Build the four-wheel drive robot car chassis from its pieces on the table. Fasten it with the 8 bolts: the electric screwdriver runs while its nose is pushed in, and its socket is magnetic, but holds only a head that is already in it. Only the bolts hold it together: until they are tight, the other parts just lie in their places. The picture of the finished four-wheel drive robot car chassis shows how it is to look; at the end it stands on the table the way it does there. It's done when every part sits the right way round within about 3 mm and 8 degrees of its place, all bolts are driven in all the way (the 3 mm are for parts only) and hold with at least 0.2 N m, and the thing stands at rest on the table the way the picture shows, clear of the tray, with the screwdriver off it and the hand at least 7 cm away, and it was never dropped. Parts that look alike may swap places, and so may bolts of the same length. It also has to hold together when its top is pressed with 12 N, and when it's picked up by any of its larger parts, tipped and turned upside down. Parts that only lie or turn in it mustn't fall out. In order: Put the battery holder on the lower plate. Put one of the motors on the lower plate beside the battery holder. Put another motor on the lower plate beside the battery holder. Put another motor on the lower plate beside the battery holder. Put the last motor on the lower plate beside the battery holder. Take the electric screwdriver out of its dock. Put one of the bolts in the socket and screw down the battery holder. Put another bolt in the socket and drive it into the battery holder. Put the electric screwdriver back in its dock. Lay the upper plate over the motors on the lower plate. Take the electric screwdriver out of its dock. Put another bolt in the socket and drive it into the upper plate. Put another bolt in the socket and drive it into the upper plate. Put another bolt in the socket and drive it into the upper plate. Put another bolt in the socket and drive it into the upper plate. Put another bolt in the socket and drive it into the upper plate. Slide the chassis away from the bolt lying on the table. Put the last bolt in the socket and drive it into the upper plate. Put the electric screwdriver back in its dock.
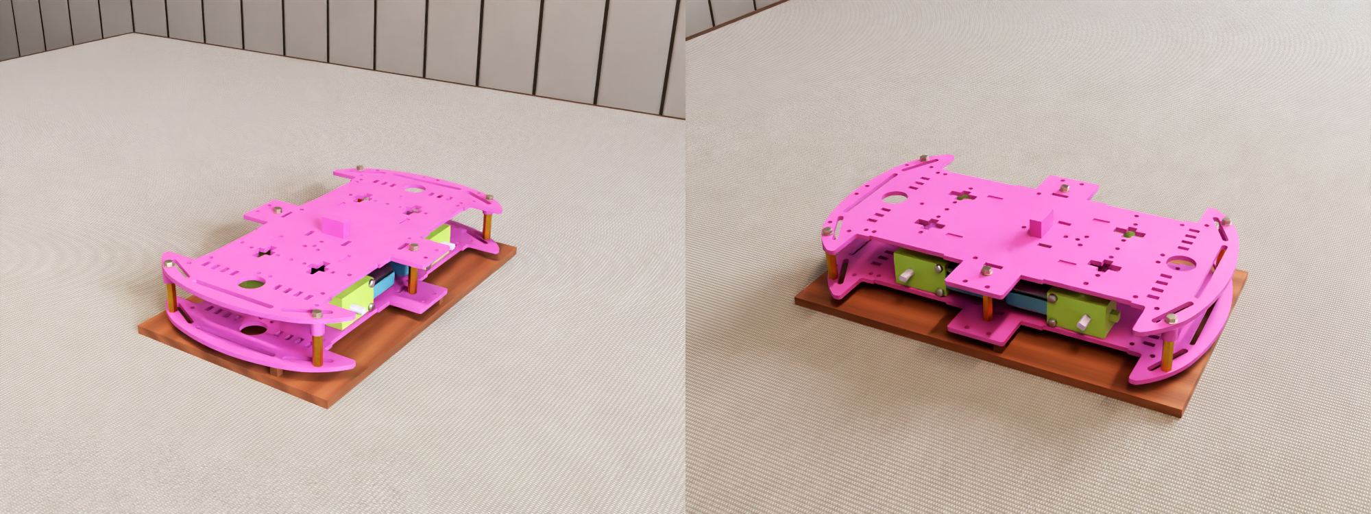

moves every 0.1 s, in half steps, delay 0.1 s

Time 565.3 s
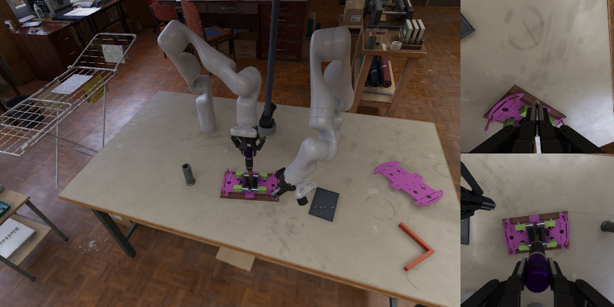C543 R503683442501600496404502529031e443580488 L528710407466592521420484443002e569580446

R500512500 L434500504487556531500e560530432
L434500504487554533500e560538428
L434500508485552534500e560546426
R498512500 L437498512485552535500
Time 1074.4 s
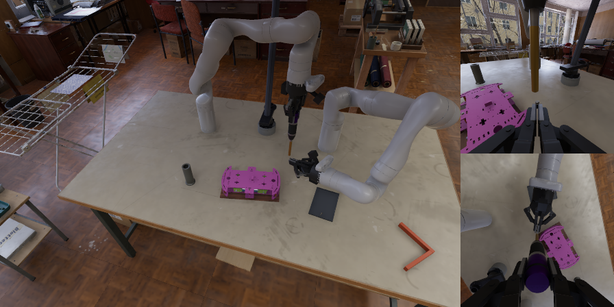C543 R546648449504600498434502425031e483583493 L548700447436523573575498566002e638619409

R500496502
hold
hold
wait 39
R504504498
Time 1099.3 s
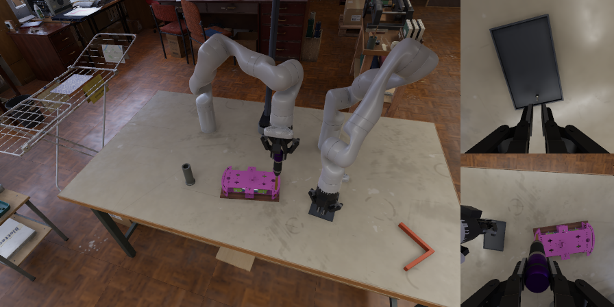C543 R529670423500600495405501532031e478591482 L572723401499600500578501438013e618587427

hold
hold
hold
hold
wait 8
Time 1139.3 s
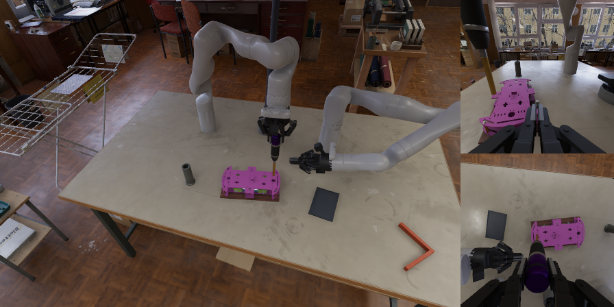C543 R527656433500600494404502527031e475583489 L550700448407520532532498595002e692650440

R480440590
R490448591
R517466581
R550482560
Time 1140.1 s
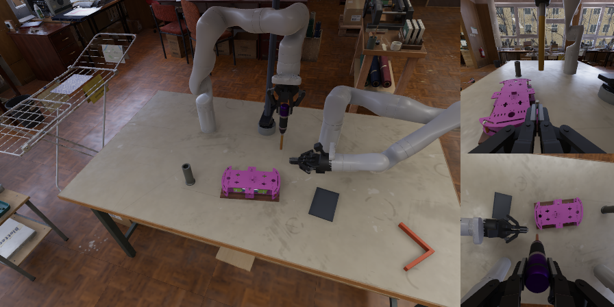C543 R540644454500600495404501527031e477575502 L549700448407520532532498595002e692650440

R540520480
R517520490 L500500500
R506512495
hold
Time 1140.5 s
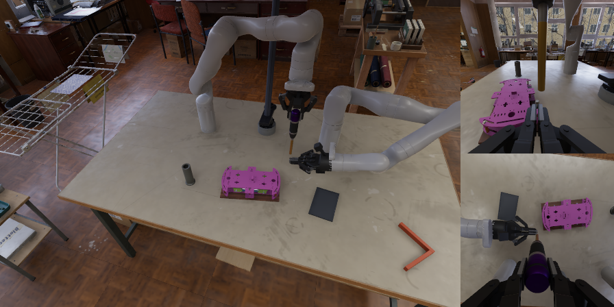C543 R547648451500600495404501527031e487583496 L549700448407521532532498595002e692650440

hold
hold
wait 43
R500502498
R498512496
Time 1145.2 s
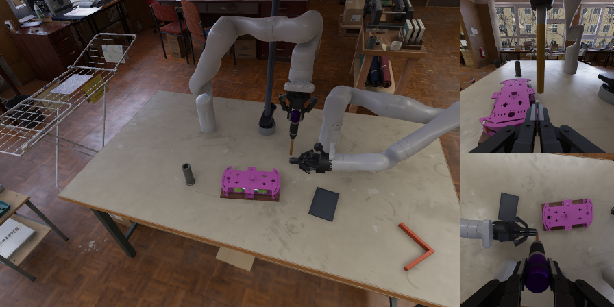C543 R547648450500600495404501527031e487582496 L549700448407520532532498595002e692650440

R495518494
R496516496
R498510500 L500498500
R500508500
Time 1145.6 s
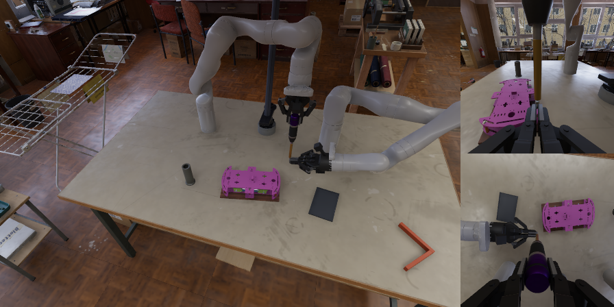C543 R547652450500600495404501527031e486582496 L549700448407520532532498595002e692650440

R500508500500492500500
R500504500500476500500
R500504500500466500500
R502504500500462500500
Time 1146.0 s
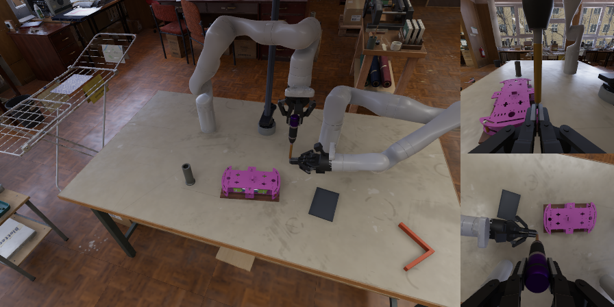C543 R547653450501600495401502516031e485582496 L549700448407521532532498595002e692650440

R502504500502462500500
R502504500502462500500
R502502500500462500500
R502502500500462500500
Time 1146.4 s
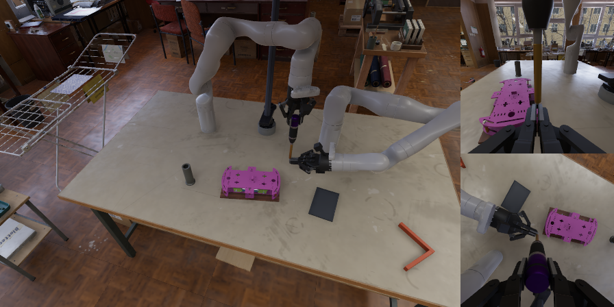C543 R547653449502600496401501489031e485583495 L549700448407521532532498595002e691650440

R502502500500462498500
R500502500500462498500
R502502500500462498500
R502502500500462500500
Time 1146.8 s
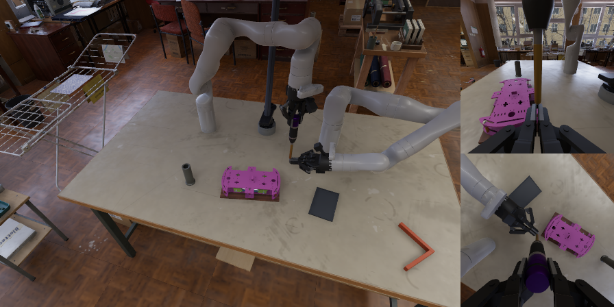C543 R548653449503600496408501461031e484583494 L549700448407521532532498595002e691650440

R502502500500462500500
R502502500500462498500
R502502500500464498500
R502502500500464498500
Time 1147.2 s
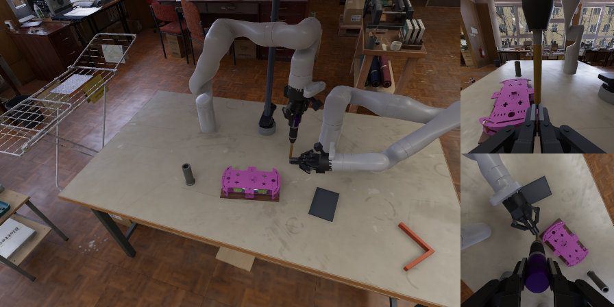C543 R548653449504600497422501437031e484584493 L549700448407521532532498595002e691650440

R502500502500462498500e491506489
R500498500500462498500 L500500500
R500500500502474498500
R500498500502492498500
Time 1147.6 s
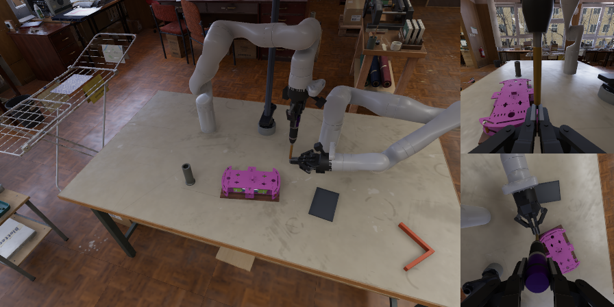C543 R548653449504600498441501419031e483585491 L549700448407521532532498595002e692650440

R502498500500506500500
R502500502500512500500
R500500500500510498500
hold
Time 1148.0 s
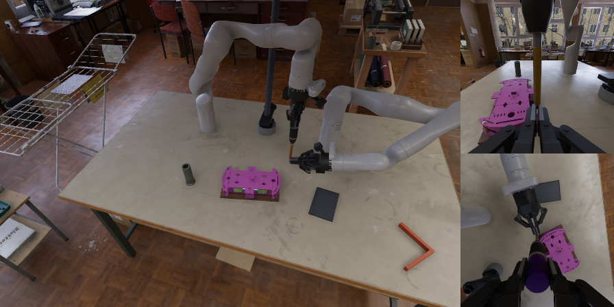C543 R548653449504600498438501421031e483585491 L549700448407521532532498595002e692650440

hold
R502498502500500500500
hold
hold
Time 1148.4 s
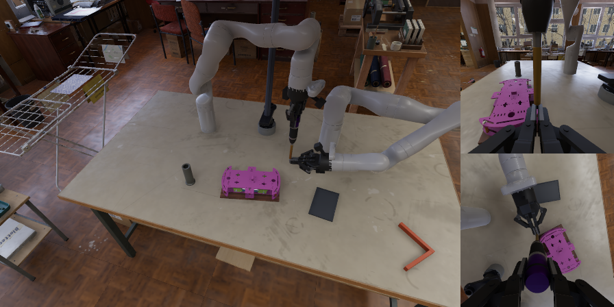C543 R548653449504600498438501422031e482584491 L549700448407520532532498595002e692650440

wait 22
L500500500500500500507
hold
hold
hold
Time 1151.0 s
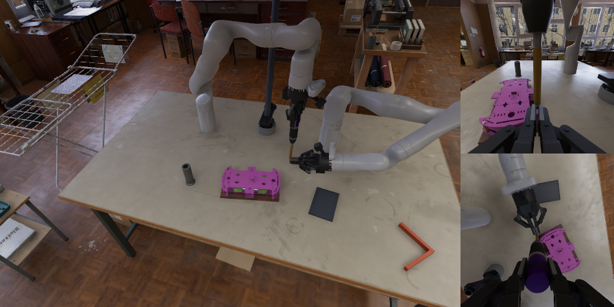C543 R548653449505600498438501422031e483584491 L550700448407520532532498595013e692650440

R498498498
hold
hold
R500494500 L506500497
R500490500 L516498495
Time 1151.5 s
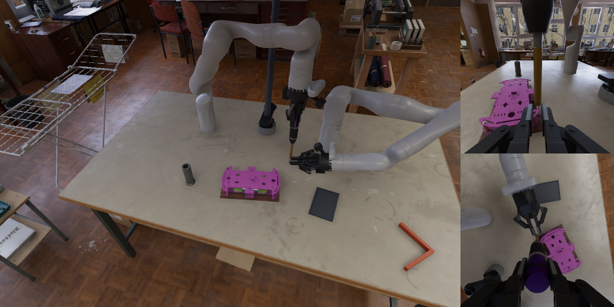C543 R548653449505600498438502422031e482584491 L549700448407520532532498595013e692650440

R500488500 L525496490
R500488500 L529494489
R490492497 L521494492
R475498494 L510498497
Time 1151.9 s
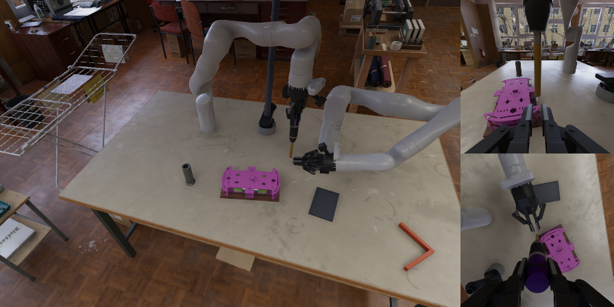C543 R548651449505600498438502422031e483584491 L554699447407521531532498595013e694648444

R455504488
R438506486
R418508479
R405508476
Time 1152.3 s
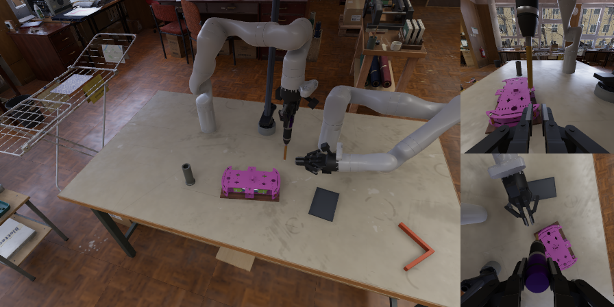C543 R540652447505600498438502422031e475581492 L555699446407520532532498595013e694647445

R399510475
R397510475
R397510475
R398510477
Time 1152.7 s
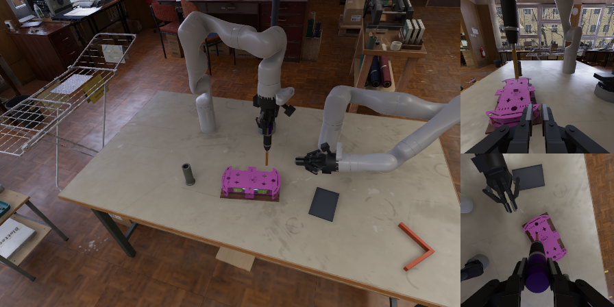C543 R519655442505600498438502422031e460576495 L555699446407520532532498595013e694647445

R399510475e437492510
R397510475
R397510473
R399510475
